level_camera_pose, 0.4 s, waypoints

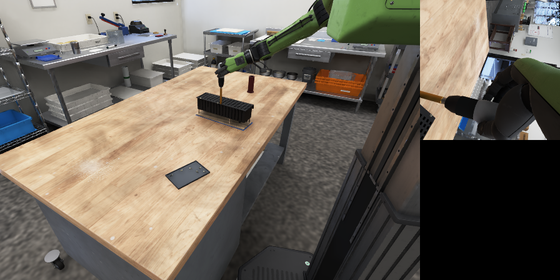R 55 335 1124, -60 51 62, -72 0 -70, 27, tips 14 25 124, 23 67 125, 6 66 125, -10 43 55. Base. Camera 606, 0 54 84, 100 0 0
R514584531440551562428500430027t500500500i500500500m500500500r500500500 B500500500

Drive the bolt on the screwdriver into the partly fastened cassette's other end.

R514585531441551562428500431012t507535486i498481494m499485494
